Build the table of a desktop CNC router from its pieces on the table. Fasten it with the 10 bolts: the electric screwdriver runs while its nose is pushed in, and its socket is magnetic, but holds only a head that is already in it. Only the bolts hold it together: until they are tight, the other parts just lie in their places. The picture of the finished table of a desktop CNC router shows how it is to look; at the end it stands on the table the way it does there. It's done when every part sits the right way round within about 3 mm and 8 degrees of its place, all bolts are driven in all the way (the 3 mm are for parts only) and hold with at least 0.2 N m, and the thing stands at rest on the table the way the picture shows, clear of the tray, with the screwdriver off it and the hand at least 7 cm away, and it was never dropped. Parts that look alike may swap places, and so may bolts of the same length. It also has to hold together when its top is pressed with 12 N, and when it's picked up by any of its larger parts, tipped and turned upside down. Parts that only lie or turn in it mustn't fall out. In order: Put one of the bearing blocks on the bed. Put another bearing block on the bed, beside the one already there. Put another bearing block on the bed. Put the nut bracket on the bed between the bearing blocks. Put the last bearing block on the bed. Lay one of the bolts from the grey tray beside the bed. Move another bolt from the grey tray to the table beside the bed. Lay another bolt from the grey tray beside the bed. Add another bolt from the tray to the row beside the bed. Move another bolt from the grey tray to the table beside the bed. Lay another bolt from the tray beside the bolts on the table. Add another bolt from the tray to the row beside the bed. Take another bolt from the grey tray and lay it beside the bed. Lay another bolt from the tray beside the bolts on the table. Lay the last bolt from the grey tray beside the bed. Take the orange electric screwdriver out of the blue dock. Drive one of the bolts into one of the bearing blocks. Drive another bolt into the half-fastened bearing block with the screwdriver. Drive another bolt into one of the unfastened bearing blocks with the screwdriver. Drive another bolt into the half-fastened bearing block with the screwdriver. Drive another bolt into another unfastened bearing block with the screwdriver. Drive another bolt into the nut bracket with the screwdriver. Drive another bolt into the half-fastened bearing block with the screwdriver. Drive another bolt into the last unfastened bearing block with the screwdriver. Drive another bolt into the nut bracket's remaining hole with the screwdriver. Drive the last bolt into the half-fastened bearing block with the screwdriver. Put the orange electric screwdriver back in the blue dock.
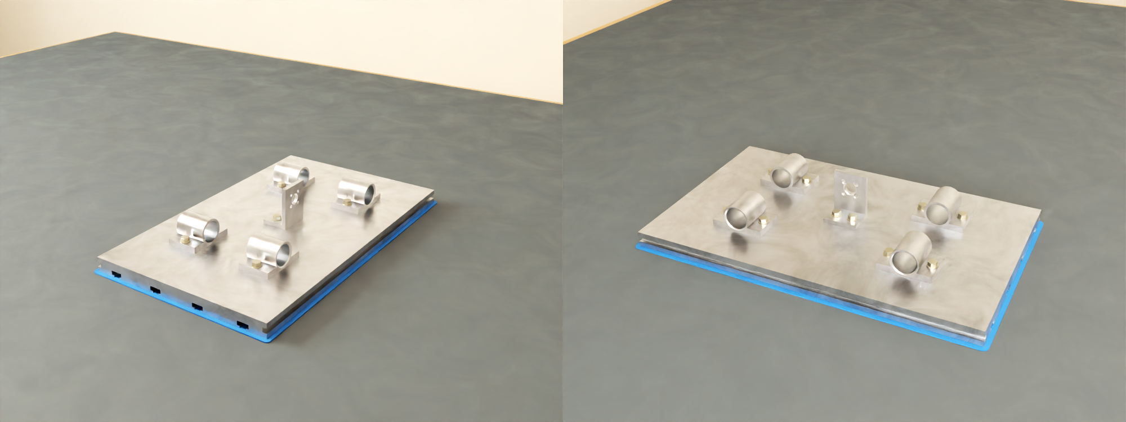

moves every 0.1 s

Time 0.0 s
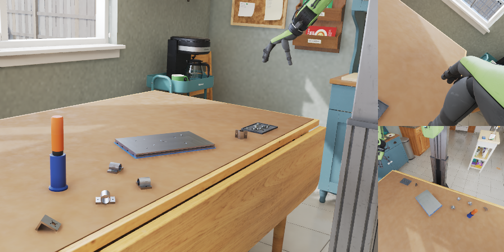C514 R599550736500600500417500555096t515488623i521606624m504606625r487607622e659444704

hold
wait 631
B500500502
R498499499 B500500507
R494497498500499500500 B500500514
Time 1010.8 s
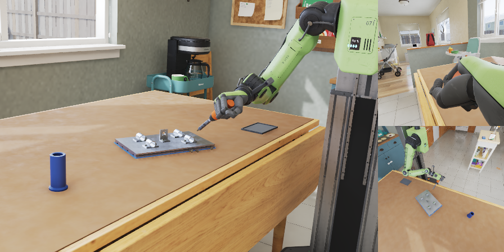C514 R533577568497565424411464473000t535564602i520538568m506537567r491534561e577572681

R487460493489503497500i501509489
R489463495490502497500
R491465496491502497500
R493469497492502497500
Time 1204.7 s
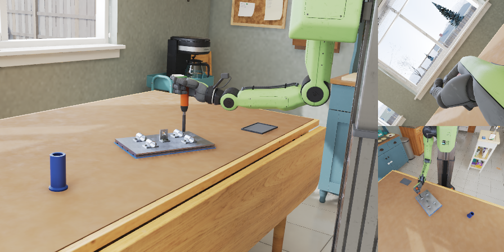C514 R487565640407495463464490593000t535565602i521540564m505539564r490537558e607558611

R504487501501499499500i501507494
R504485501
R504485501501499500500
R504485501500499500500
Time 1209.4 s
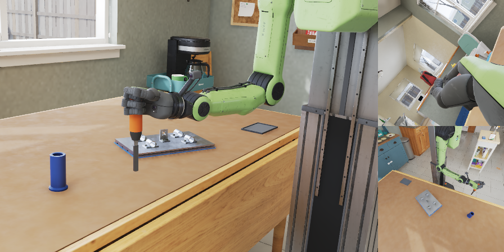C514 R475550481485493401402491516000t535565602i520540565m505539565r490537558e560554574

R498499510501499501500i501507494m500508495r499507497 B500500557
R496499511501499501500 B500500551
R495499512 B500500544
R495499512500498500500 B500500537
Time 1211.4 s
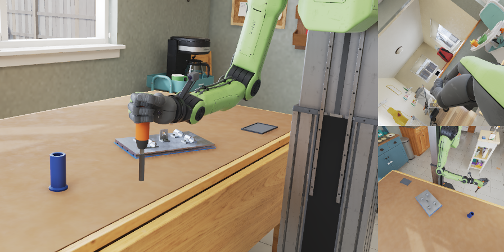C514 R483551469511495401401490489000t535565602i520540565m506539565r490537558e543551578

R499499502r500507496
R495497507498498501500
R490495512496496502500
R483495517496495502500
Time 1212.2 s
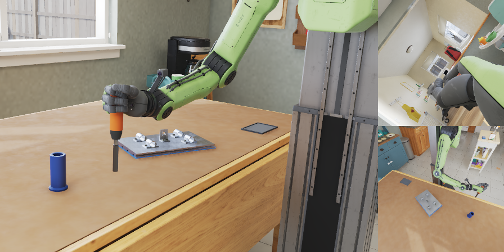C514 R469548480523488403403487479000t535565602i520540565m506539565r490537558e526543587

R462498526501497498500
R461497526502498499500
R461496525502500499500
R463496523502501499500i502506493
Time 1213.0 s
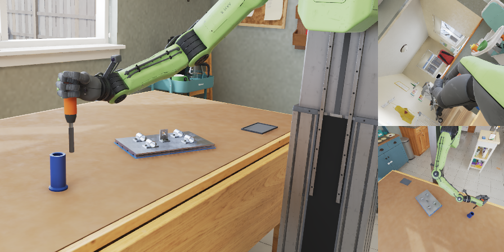C514 R437546501523492403403490478000t535565602i521540564m505539564r490537558e506529592

R479498514502503501500
R483499512502503501500m500508495
R486499510502503501500i500507494
R492499506
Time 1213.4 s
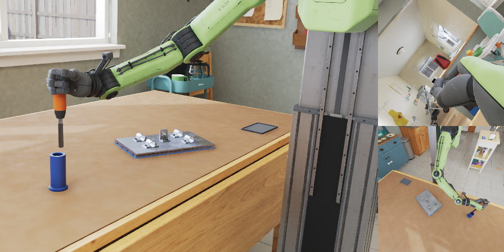C514 R430545506519495402402489481000t535565602i520540565m505539565r490537558e502527591

Rm501508495
hold
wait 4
Rm500508494r499507497
hold
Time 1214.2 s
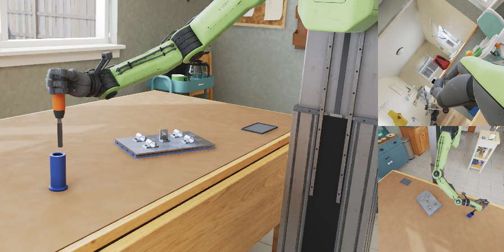C514 R429545506519495402402489482000t535565602i520540565m506539565r490538558e502527591

hold
Ri502507494
R498502501499501501500
R496504502498502501500r499507496
R497505501
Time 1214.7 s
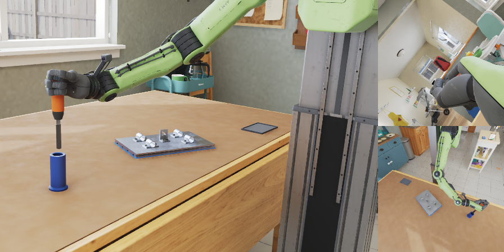C514 R429546506518493402402489483000t535565602i521540565m506539565r490538559e502528589

R498504500
R499504500500501500500
R500502500
R501500500
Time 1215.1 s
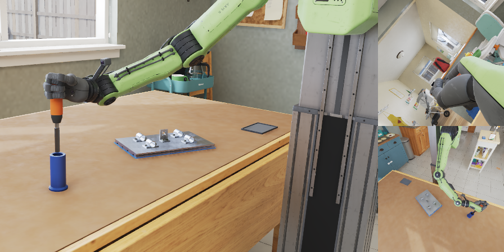C514 R428548506517492402402489484000t535565602i521540565m506539565r490537558e502529588

R501500500i500507494
hold
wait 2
R500500500
hold
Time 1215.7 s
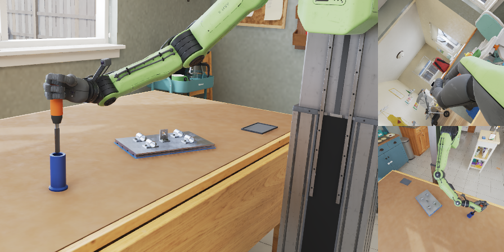C514 R428548506517492402402489484000t535565602i520541565m506539565r490537558e502530588

R500501500
R500503500
R501505499
R500506499
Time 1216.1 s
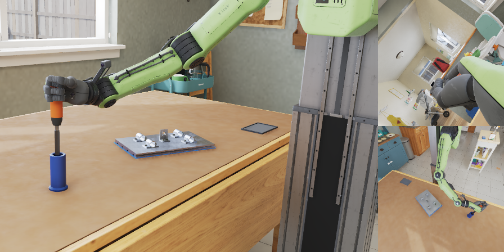C514 R428550506516492402402489485000t535565602i520541565m506539565r490537558e502531588

R500506500i502506493
R500508500e500509500
R501509500
R501511500e500511501
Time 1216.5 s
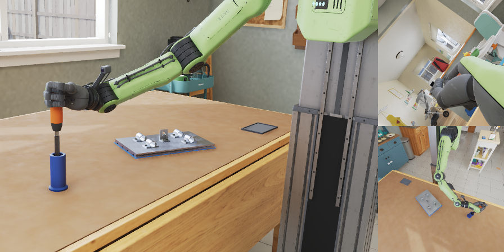C514 R428554506516492402402489485000t535565602i521540565m506539565r490537558e503535588

R500510500e499512501
R500511500
R500511500r500507496e500512500
R501512500e500513500
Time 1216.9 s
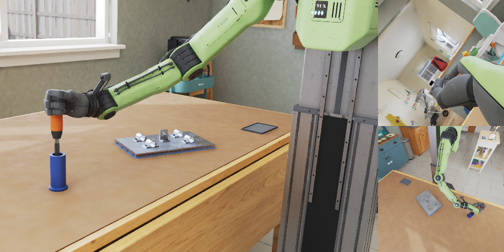C514 R427559506517492402402489484000t535565602i521540565m506539565r490537558e502540588

R501512500i500507494m499508494e500513500
R501511500e500512500
R500511500e500512500
R500511500
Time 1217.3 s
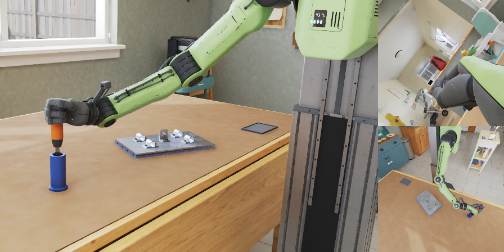C514 R428564506517492402402489484000t535565602i520540565m505539565r490537558e502545588

R500510500m500508494
R501509500e500510500
R501508499
R500508500m501508494e500509501
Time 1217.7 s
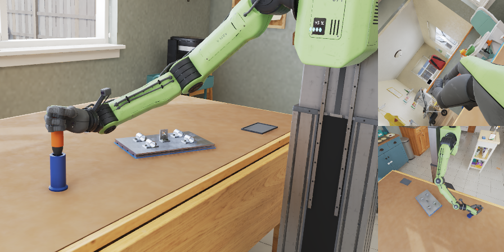C514 R428569506516492402402489485000t535565602i520540565m505539565r490537558e503550588

R500505500r499507497
R501505500
R501502499e500504501
R501502500i502507494
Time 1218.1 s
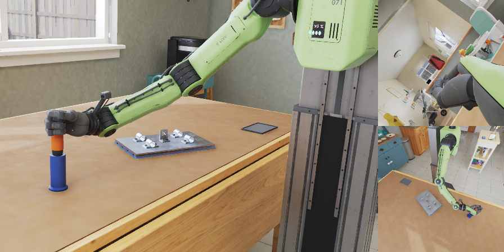C514 R428571506516492402402488485000t535565602i520540565m506539565r490537558e503552588

hold
Rr499507496
hold
hold
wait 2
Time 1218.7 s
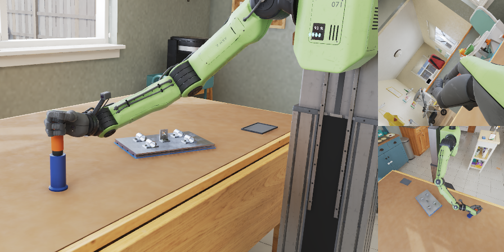C514 R428571506517492402402489484000t535565602i521540565m506539565r490537558e502552588

Ri500501500m500501499r500500501
R500500499t506504499i500503509m500502505r500500502
Rt519513495i501512524m499507520r499501510
R501500499t526522486i503529533m499525536r498514530
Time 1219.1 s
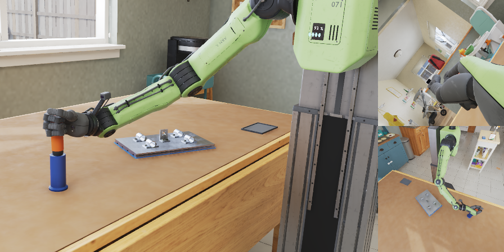C514 R427571506516492402402488485000t547572601i522546582m505542578r490536566e502552588

Rt522526479i502535529m499536537r497528538
Rt510521480i501527516m500533524r497539534
R500500500t506509489m500520510
Rt500504495i500506501m500510503
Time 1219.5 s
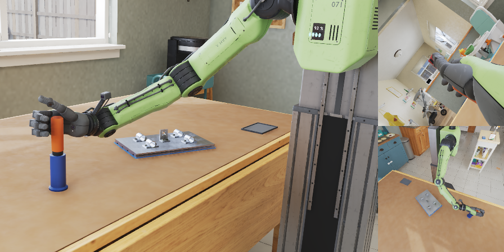C514 R428571506517492402402488484000t565595580i523577605m505578610r486574605e502552588

Rt499500501m500508502r500506501
Rt499501500
Rm500503500
R500500502
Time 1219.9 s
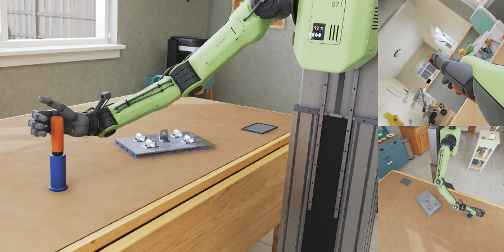C514 R428571506517492402402488484000t565595580i523580605m505584611r487578605e502552588

R499500508500499500500
R498500515500498500500
R497500521500498501500
R496499525500497501500
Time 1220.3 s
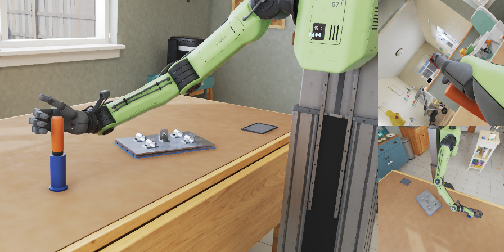C514 R426571513519493402402488482000t565596579i523580605m505584611r487578605e501550590

R495499528500497500500
R496499528
R497500525499498500500
R498500519
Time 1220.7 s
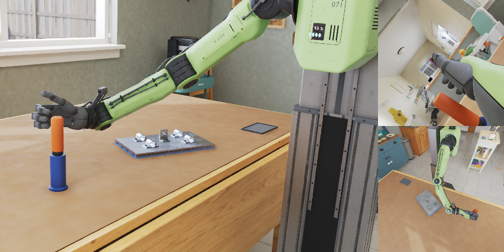C514 R425571524522492403403488479000t565596579i523580605m505584611r487578605e499547592

R499499509
hold
hold
hold
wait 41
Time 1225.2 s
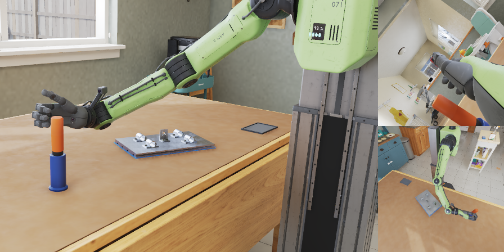C514 R424571526522492403403488479000t565596579i523580605m505584611r487578605e499547592

R499495502501499502500
R496487506502498504500
R494480509504497506500
R493475511504496508500
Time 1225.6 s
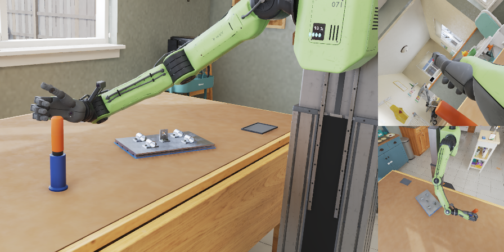C514 R423566528525496403404483476000t565596579i523580605m505584611r487578605e497543594

R493470512505496509500
R493467512506495510500
R494466511506495510500
R496466510505494509500
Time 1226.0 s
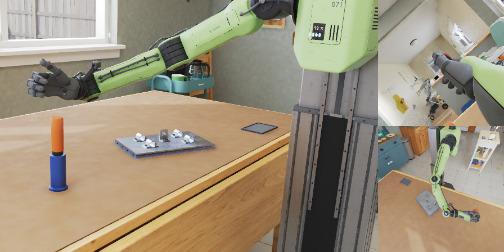C514 R420553533531508405410472468000t565596579i523580605m505584611r487578605e492533599

R497469508505495508500
R498473506505495507500
R499476504504496506500
R499480503503496505500
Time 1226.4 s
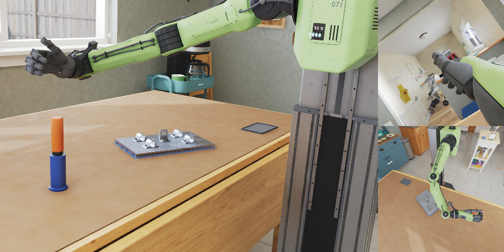C514 R419542536537518409416465459000t565596579i523580605m505584611r487578605e488523601

R500488502502498503500
R500495501
hold
hold
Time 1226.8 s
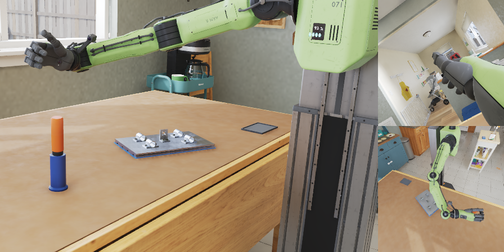C514 R419539537538520410418463457000t565596579i523580605m505584611r487578605e488521602

hold
hold
hold
hold
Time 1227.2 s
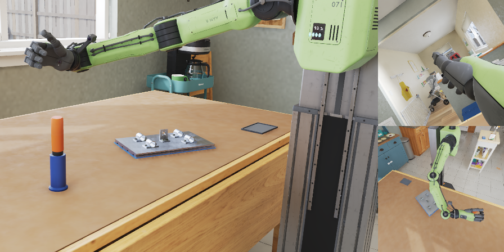C514 R419539537538520410418463457000t565596579i523580605m505584611r487578605e488521602

hold
hold
hold
hold
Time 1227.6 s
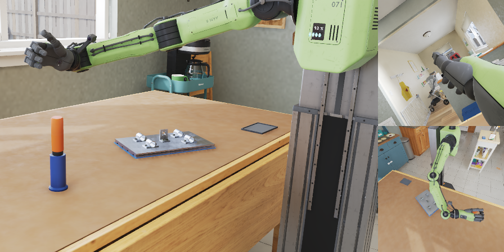C514 R419539537538520410417463457000t565596579i523580605m505584611r487578605e488521602

done
